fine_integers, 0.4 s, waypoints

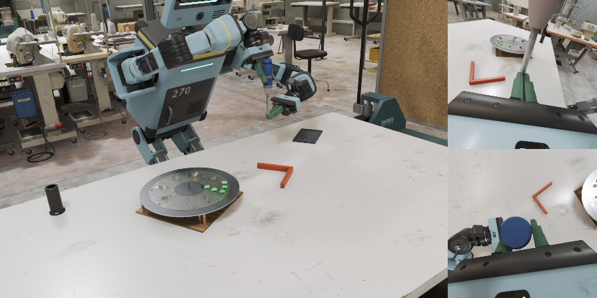R 521 49 303, 50 0 -87, 0 -100 0, 34. L 518 60 156, -1 -97 -26, -100 1 -1, 2. Base. Camera 1489 -1026 645, -69 60 -39, 67 74 -6
52099,4892,30289,-30330,49,-8114,3402,51831,6015,15632,13908,-14114,10732,168,0,0,0

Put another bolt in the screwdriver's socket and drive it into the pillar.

51715,4907,30304,-30340,73,-8142,0,51824,6025,15743,13882,-14099,10761,0,-8,4,1
